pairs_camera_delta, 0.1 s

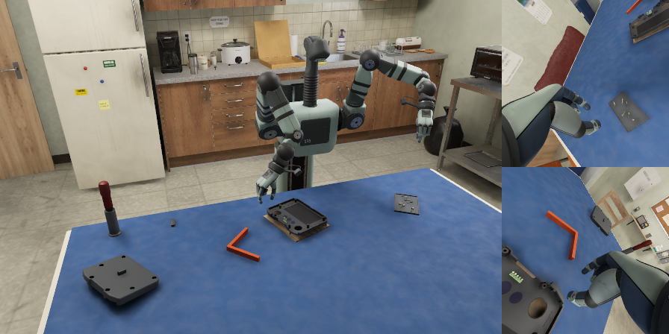R 61 127 1439, 1 90 43, -84 24 -48, 25, tips 13 13 105, 13 65 105, 5 36 62, -8 34 55. L 689 -119 1506, 2 89 45, 25 -44 86, 13, tips 13 -21 104, 13 -58 105, 6 -37 62, -8 -34 55. Base. Camera 1615, -3 -90 -44

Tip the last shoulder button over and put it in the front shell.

R: position x=-6 y=+0 z=+2 rotation rx=-0.1 ry=+0.2 rz=-0.4 grip=+1 thumb thumb_x=+0 thumb_y=+0 thumb_z=+0 index index_x=+0 index_y=+0 index_z=+0 middle middle_x=+0 middle_y=+0 middle_z=+0 ring ring_x=+0 ring_y=+0 ring_z=+0 | L: position x=-7 y=-4 z=+0 rotation rx=-0.1 ry=+0.2 rz=-0.3 grip=+1 thumb thumb_x=+0 thumb_y=+0 thumb_z=+0 index index_x=+0 index_y=+0 index_z=+0 middle middle_x=+0 middle_y=+0 middle_z=+0 ring ring_x=+0 ring_y=+0 ring_z=+0 | base forward=-21 left=-38 turn_left=+0.0
